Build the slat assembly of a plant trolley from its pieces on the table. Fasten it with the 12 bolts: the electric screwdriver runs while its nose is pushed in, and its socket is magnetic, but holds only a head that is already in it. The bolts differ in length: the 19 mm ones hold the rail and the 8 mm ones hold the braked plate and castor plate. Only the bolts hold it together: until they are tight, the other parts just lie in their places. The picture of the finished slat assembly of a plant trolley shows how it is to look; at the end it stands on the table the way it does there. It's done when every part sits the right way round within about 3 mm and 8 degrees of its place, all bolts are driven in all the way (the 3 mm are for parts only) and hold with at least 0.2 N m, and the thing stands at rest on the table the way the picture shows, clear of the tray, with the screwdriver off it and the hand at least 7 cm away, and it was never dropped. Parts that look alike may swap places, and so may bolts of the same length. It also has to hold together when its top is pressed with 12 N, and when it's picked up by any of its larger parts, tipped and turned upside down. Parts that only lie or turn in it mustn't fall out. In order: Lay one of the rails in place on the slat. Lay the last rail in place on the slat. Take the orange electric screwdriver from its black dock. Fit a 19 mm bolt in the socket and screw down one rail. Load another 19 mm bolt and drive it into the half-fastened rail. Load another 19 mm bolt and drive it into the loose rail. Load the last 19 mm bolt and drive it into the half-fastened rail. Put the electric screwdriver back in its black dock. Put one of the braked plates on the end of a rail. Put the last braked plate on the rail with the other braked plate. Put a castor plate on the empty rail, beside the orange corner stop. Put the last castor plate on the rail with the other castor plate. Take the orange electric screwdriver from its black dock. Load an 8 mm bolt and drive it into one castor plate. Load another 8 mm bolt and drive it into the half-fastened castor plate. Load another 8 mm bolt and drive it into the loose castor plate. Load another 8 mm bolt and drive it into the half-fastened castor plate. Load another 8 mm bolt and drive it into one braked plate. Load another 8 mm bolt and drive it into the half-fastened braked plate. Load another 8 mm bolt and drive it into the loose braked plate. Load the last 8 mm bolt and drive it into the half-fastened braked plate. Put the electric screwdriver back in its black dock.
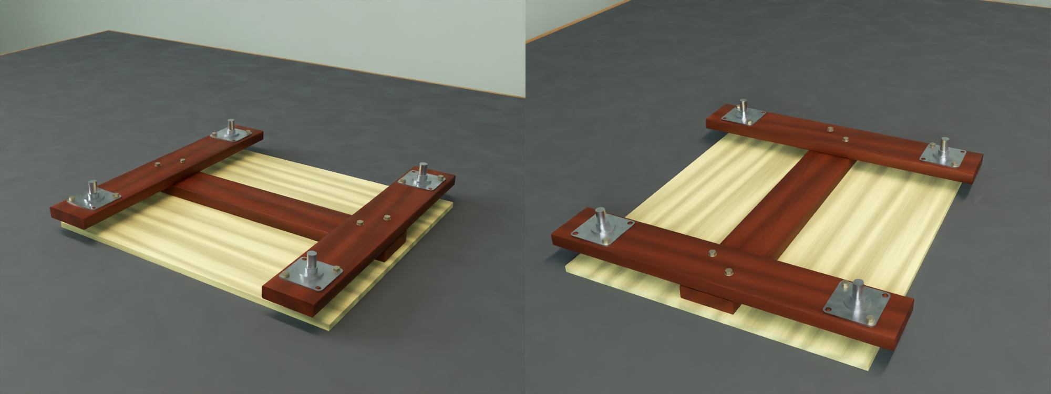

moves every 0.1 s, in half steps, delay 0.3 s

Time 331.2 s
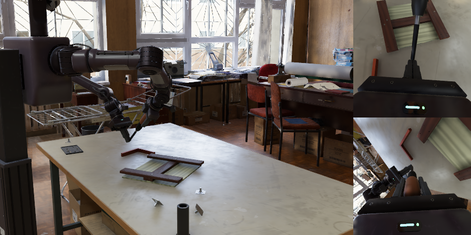C512 R457604716453571552514564425035e473520611 L437633738544578455428500431001e339541774

hold
R496498499494506506500e502496513
R496498499489512511500 Le506504497
R497498497497502503500e502498513 L496498499
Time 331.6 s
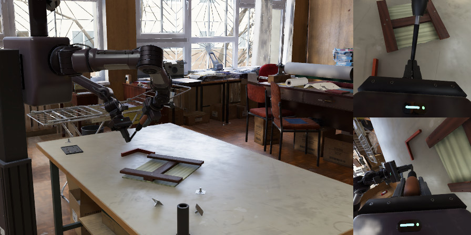C512 R457604716452571553538570440035e473519612 L437634738544578455428500430002e339541774

R494500497501494499500 L494500500e501508501
R499496499501496499500e502494513
R496500496 Le503508500
Re502494510
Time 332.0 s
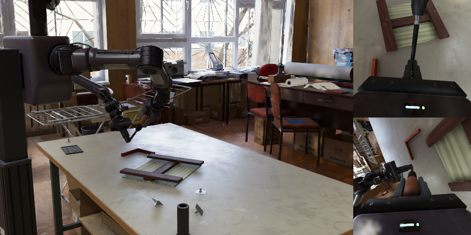C512 R456604716452571552534570437035e473519612 L436634738544578455428500431002e340541773

Le503506500
Re502492513
Le503506500
Re500494511
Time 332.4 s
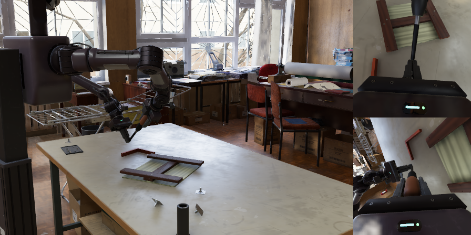C512 R456604716452570552535570438035e473520612 L436634738544578455428500431002e339541773

hold
hold
hold
hold
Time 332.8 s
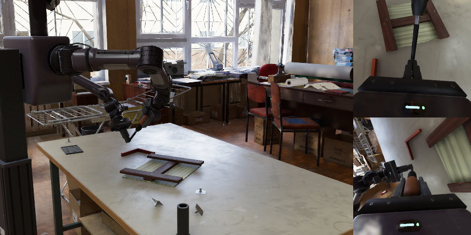C512 R456604716452570552535570438035e473519612 L436634738544578455428500431002e339542773

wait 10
L497500500500500500514
hold
hold
hold
L497498500
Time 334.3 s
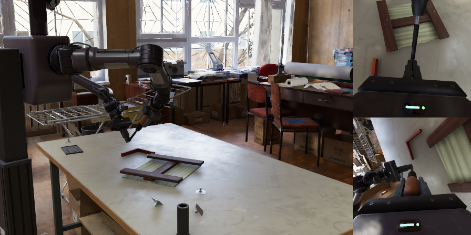C512 R457604716452570553536570438035e473519612 L436634738544578455428500431002e339541773

hold
hold
hold
hold
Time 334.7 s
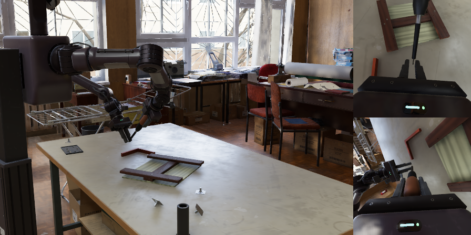C512 R457604716452571552536570438035e473518612 L436634738544578455428500430016e339541773

R497496500
hold
hold
hold
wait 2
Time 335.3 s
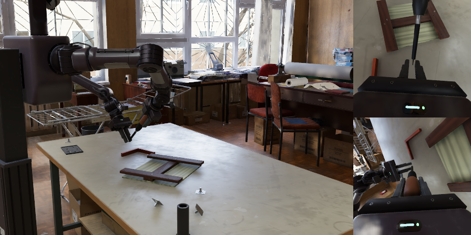C512 R457604716452571552536570438035e473518612 L436634738544578455428500430016e339541773

hold
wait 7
R499496493494504500500 L496498501
R501496482487512502500 L493496504
R507494465476524502500 L485494513
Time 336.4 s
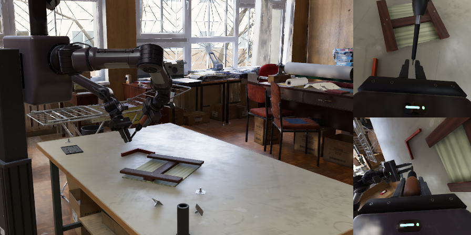C512 R457604716452571552536570438035e473518612 L436634738544578455428500431016e339541773

R509492448460538503500 L476490521
R512492433452550503500 L466480534
R515492422449558500500 L461470546
R516490418449564498500 L461464546500500500500
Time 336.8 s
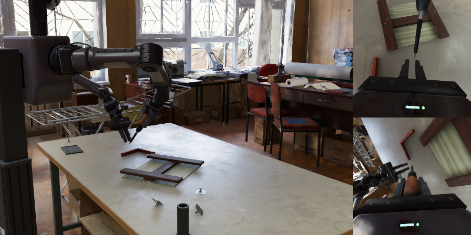C512 R458604712456576548529563427035e473517610 L435633740544578455428500431016e338541774

R516490418449566495500e496478493 L468460541
R515490416453568491500 L478466531
R515490416457570486500 L485476521
R515496425465564485500 L492486509
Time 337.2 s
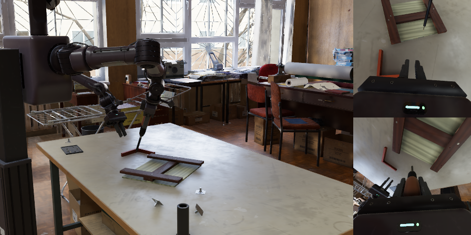C512 R461602696474591532490530405035e471514603 L427627749544578455428500430016e330536777

R512504439472554486500
R507514456480538489500
R501522473489522492500e506498520
R497522489496510496500
